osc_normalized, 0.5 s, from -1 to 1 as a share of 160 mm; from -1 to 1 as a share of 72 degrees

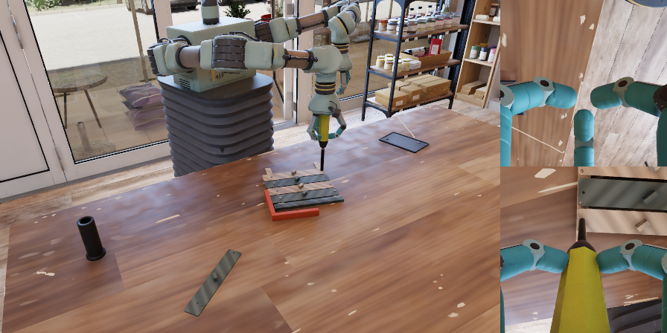R 518 32 129, 1 -1 -100, -86 -51 0, 25, tips 0 -22 132, 18 10 131, -16 11 130. L 367 296 174, 1 0 -100, -88 -47 0, 15, tips 0 15 132, 13 -8 133, -14 -8 133. Base. Camera 1198 -836 654, -67 56 -49, 66 75 -5

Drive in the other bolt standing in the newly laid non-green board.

[0.000, 0.000, 0.000, 0.000, 0.000, 0.000, 0.86, 0.000, 0.000, 0.000, 0.000, 0.000, 0.000, 0.000, 0.000, 0.000, 0.000, 0.000, 0.000, 0.000, 0.000, 0.000, 0.79, 0.000, 0.000, 0.000, 0.000, 0.000, 0.000, 0.000, 0.000, 0.000, 0.000, 0.000, 0.000]
